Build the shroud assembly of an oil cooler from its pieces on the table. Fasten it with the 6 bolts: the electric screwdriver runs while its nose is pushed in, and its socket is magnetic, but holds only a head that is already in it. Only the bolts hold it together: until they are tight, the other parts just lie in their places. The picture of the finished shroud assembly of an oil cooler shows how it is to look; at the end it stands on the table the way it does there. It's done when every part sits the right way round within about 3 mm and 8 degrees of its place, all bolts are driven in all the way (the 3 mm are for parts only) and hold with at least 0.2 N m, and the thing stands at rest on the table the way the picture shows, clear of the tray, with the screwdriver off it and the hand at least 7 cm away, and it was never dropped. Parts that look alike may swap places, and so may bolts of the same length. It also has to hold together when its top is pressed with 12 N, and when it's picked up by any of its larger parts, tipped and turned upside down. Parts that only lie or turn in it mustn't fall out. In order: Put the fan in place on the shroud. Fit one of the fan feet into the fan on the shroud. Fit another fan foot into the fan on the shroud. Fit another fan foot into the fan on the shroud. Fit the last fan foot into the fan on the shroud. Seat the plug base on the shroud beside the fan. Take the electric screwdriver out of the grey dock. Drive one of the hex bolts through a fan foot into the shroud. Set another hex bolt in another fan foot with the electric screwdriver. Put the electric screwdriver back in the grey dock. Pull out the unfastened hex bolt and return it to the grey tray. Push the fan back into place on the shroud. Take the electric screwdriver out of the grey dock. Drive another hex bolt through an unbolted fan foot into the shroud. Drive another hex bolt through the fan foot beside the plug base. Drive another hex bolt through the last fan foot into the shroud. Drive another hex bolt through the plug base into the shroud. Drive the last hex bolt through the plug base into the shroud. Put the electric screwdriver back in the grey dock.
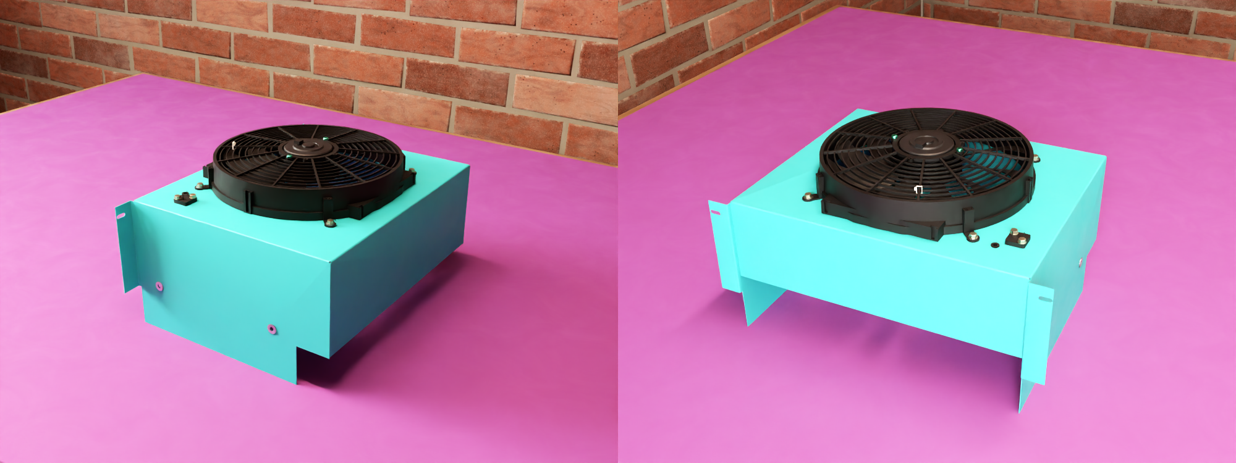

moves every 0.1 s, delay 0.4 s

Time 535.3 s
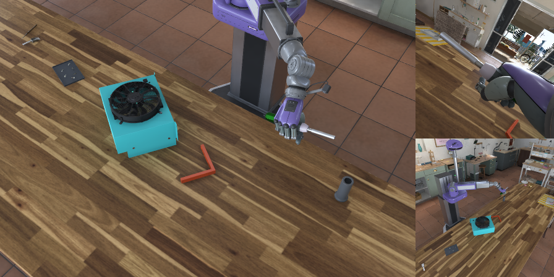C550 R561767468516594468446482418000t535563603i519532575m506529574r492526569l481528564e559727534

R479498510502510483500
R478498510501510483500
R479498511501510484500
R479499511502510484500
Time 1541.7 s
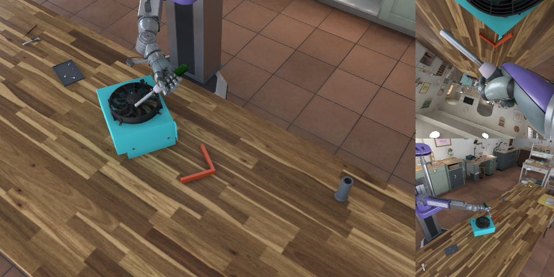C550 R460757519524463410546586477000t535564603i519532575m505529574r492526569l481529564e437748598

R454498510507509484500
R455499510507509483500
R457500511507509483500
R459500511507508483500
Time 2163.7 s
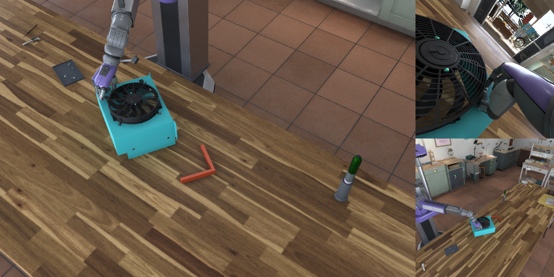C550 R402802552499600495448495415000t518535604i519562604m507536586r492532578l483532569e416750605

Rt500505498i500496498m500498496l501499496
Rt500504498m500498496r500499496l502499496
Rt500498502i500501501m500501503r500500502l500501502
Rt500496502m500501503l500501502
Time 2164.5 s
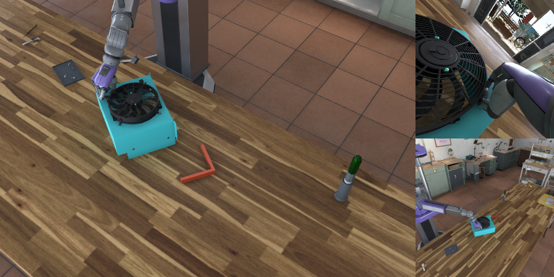C550 R402802552499600496448495415000t518538603i519559604m507535585r492531576l483532568e416750605

Rl500500501
Rt500501501i500498500
Rt500501499i500498499
Rt500504498i500496498m500499497r500499497l501499498
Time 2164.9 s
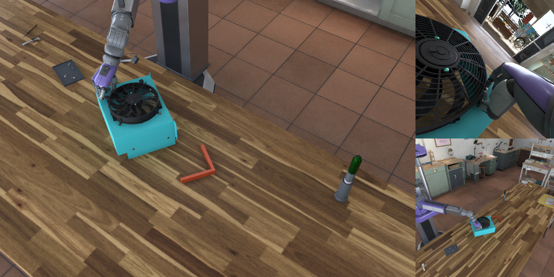C550 R402802552499600496448495415000t518536604i519560604m507536586r492531578l482533569e416750605

Ri501496497m500498496r500499496l501499496
Rt500504498i501495498m500498496r500499496l502499496
Ri501496498m500498496r500499496l501499496
Rt501504498m500498496r500499496l501499496
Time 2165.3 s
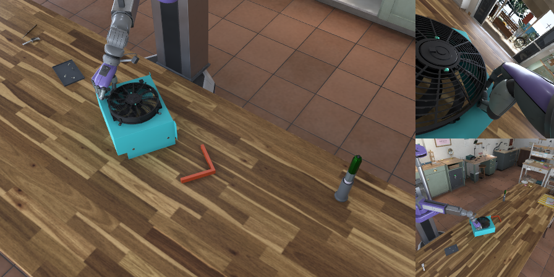C550 R402802552499600496448495415000t518537603i519559604m507536586r492531578l482532570e416750605

Rm500499496r500499496l501499496
Rt501504498m500499496r500499496l501500496
Rm500499496r500499496
Rm500499496r500499496l500500498
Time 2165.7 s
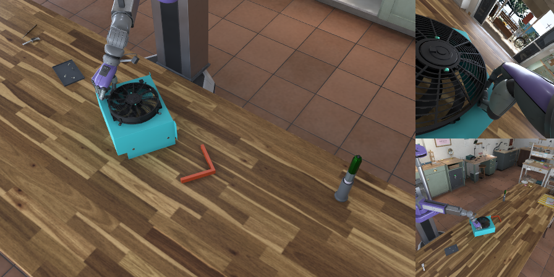C550 R402802552499600496448495415000t517537603i519558603m507534581r492530574l483531564e416750605

Rt500501500i499500500m500501504r500501504l499502511
hold
Ri500499500l499502509
Rt500501500m500501503r499501503
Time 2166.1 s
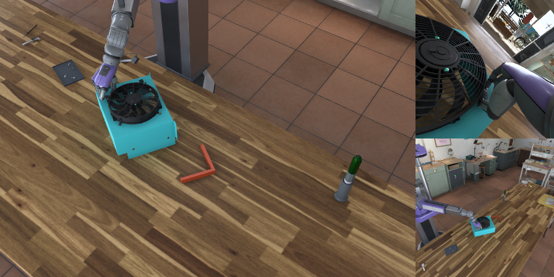C550 R402802552499600496448495415000t518538603i519558603m507532576r492528569l484531560e416750605

Ri500498500m500501503r499501502l500501502
R500495501r499501502
Rm499501503
R500501501t500501500m499501503
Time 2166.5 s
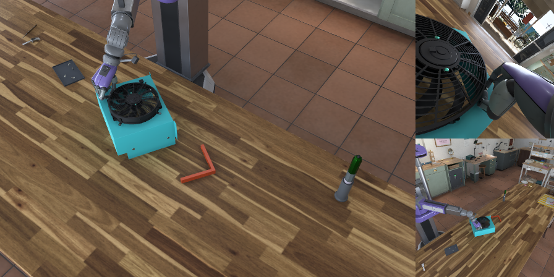C550 R402802552499600496448495415000t518537604i519559604m507533580r492530575l482532569e416750605

Ri500498499
Rm500501502
Ri501497498m500502501
Rm500502501
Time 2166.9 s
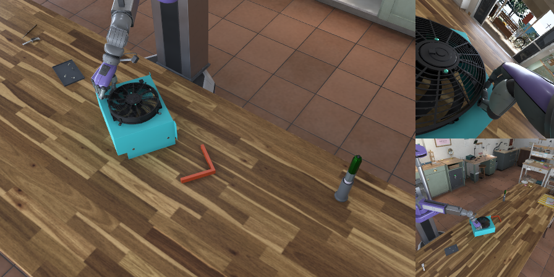C550 R402801552499600496448495415000t518538604i519559605m506534584r491531578l482532570e416750605

Rt500499500m500501501
hold
Rt500499501i500497499
hold
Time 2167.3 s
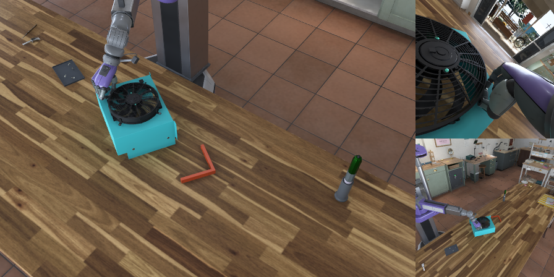C550 R402802552499600496448495415000t518539603i519559604m506536586r491531578l482532570e416750605

hold
hold
Ri500497498
Rt500499502
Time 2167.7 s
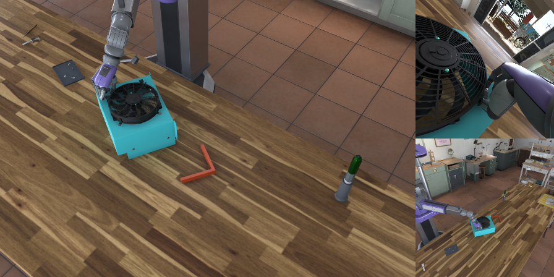C550 R402802552499600496448495415000t517538603i519558604m506536587r491531578l482532570e416750605

hold
hold
Rt500498502
hold
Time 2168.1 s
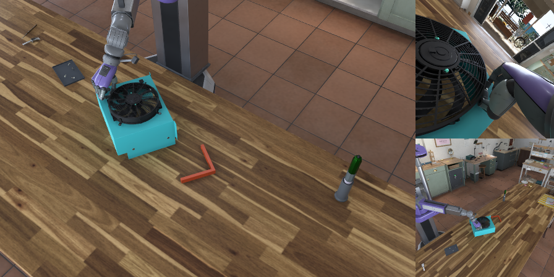C550 R402802552499600496448495415000t517538603i519558604m506536587r491531578l482532570e416750605

hold
hold
hold
hold
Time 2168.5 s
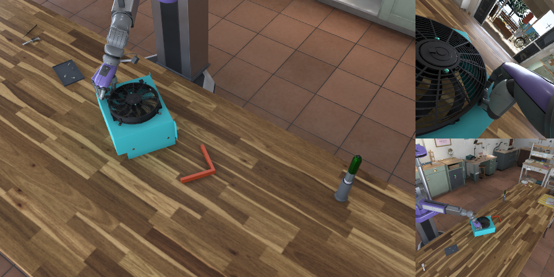C550 R402801552499600496448495415000t517538603i519558604m506536587r491531578l482532570e416750605

hold
Rt501498502
hold
Rt501500500i500498499
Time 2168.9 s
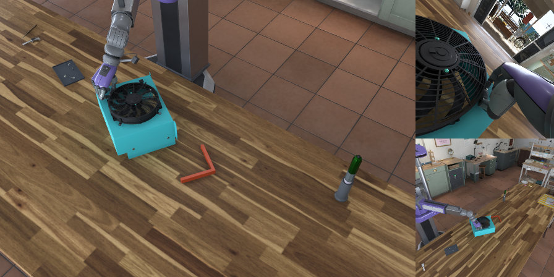C550 R402801552499600496448495415000t517538604i519558603m506536587r491531578l482532570e416750605

Rt501503498i501496498m500499498r500500498l501500499
Rt500506497i501494497m500498496r500499496l502499496
Rm500498496
Ri501494497m500498496r500499496l502499496
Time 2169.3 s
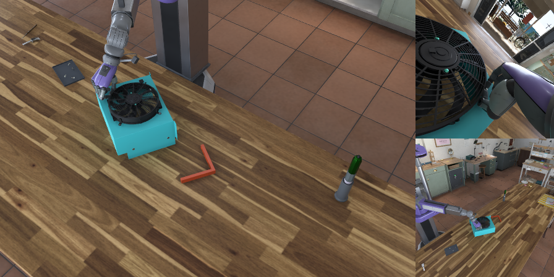C550 R402801552499600496448495415000t518538604i519558603m506536587r491531578l482532570e416750605

R499498502t501504498m500498496r500499496l501499496
R499497502m500499496r500499496l501499496
Rm500499496r500499496l501500496
R499498502m500499496r500499496l501500496
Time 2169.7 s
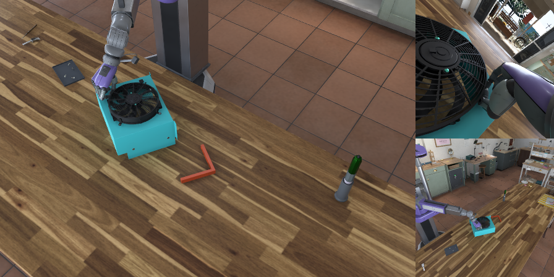C550 R402802552499600496448495415000t517540602i519557603m506534583r491530575l483531566e416750605

R499498502m500499496r500499496
Rm500499496r500499496l500500497
Rt500502499i500497499m500499496r500500496
Rt500500501i500499500m500501498r500501498l500501501
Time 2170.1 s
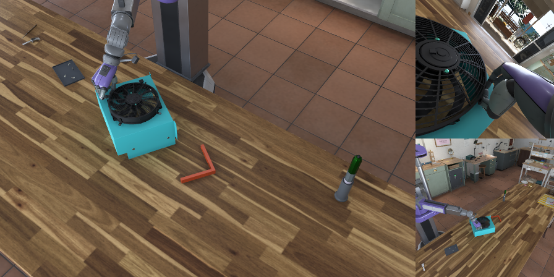C550 R402801552499600496448496415000t518541602i519556603m506533578r492529570l483530561e416750605

Rm500501500l501501503
Rm500501502r500501500
Rt500501500m500501503r500500501l501500503
Rl500500503
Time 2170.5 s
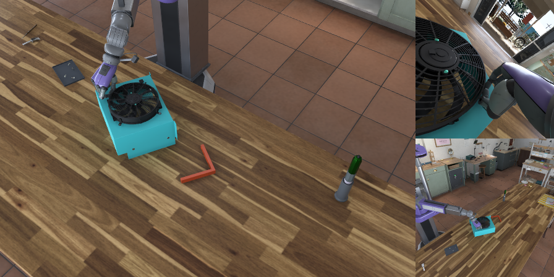C550 R402801552499600496448495415000t518541602i519555602m507532573r492528566l483531557e416749605

hold
Rm500500501
hold
hold
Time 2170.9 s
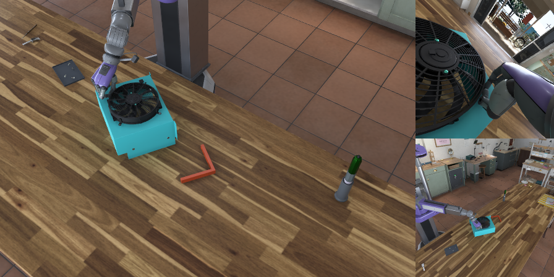C550 R402800552499600495448495415000t518541603i519556602m507533575r492529568l483531560e416749605

Rt500501499
hold
hold
hold
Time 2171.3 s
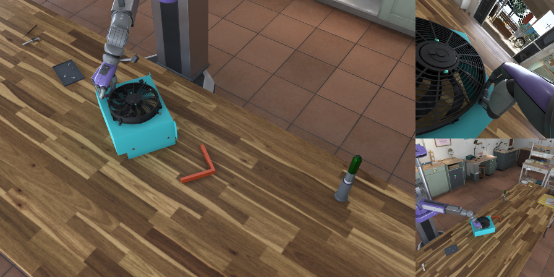C550 R402801552499600495448495415000t518541603i519556602m507533576r492529569l483531561e416749605

hold
hold
hold
hold
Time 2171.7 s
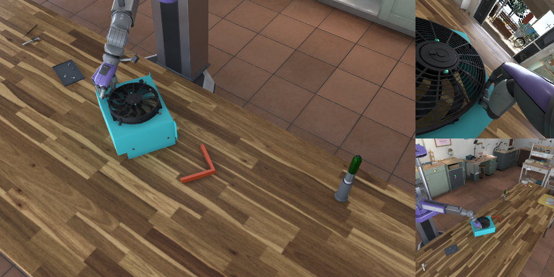C550 R402801552499600495448495415000t518541602i519556602m507533576r492529569l483531561e416749605

hold
hold
hold
hold
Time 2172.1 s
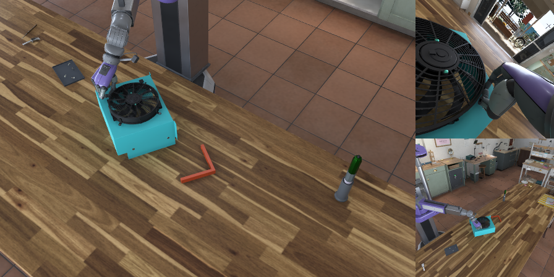C550 R402801552499600495448495415000t518541602i519556602m507533576r492529569l483531561e416749605

hold
hold
hold
hold
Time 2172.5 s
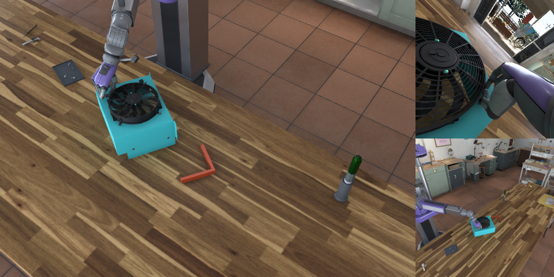C550 R402800552499600495448495415000t518540602i519556602m507533576r492529569l483531561e416749605

hold
hold
hold
hold
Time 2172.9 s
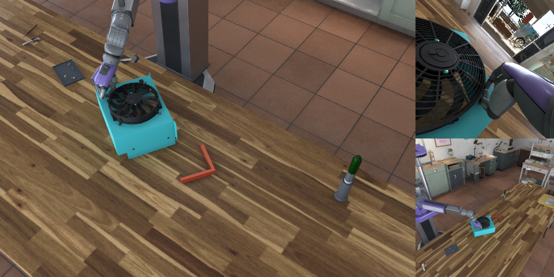C550 R402800552499600495448495415000t518540602i519556602m507533576r492529569l483531561e416749605

hold
Rt501502499
hold
hold
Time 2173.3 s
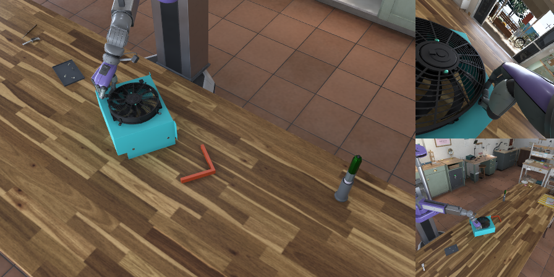C550 R402800552499600495448495415000t518540602i519556602m507533576r492529569l483531561e416749605

R499501501502500498500m500500501r500501500l501500502
R499500501506500497500m500500502r500501501l500500503
R498499500508500496500
R498499499508500495500
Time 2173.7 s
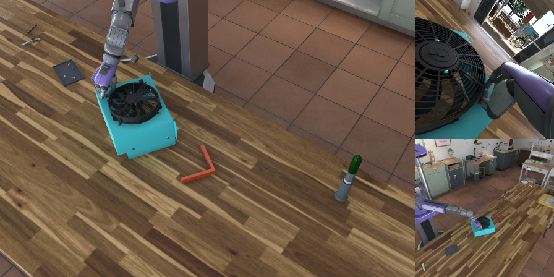C550 R402800552499600495448495415000t518540602i519556602m507533576r492529569l483531561e416749605

R498499500506500496500m500501501
hold
Rt500504499i500499500
Rt500505499
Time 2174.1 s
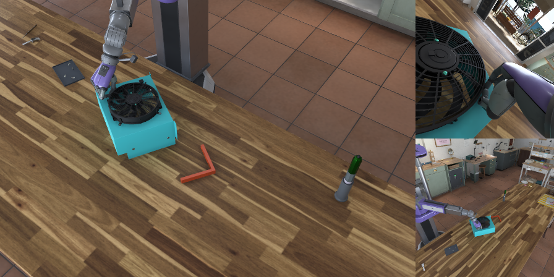C550 R402800552503600503448504415000t518540602i519555602m507533578r492530570l482531563e414747600

hold
R499500500
Rt500504497
hold
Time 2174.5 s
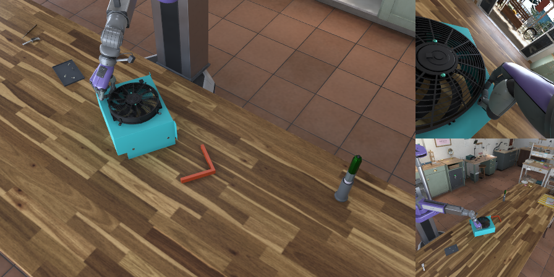C550 R402800552506600507448509415000t518540603i520555602m507534579r492530570l482531563e413746599

hold
hold
R499500501
hold
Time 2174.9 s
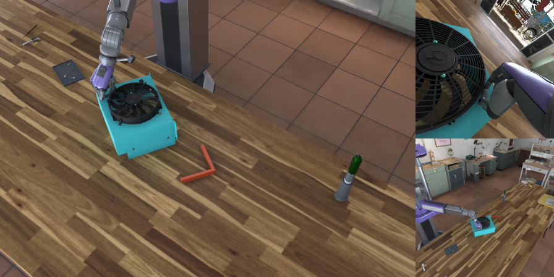C550 R402800552506600507448509415000t518540603i520555602m507534579r492530570l482531563e413746599

hold
hold
hold
hold
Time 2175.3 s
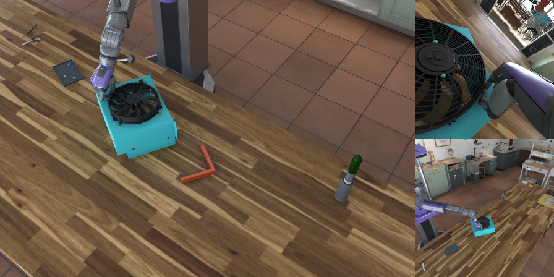C550 R402800552506600507448509415000t518540603i520555602m507534579r492530570l482531563e413746599

hold
Ri500499501
Rt501505497
Ri500499500
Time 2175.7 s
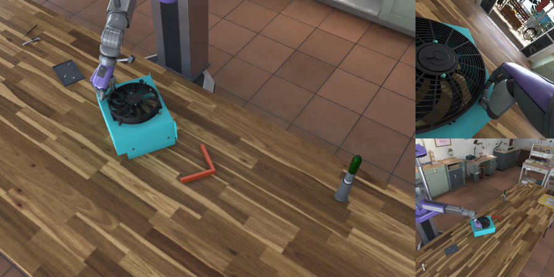C550 R402800552506600507448509415000t518540603i520555602m507534579r492530570l482531563e413746599

R499499501
hold
hold
hold
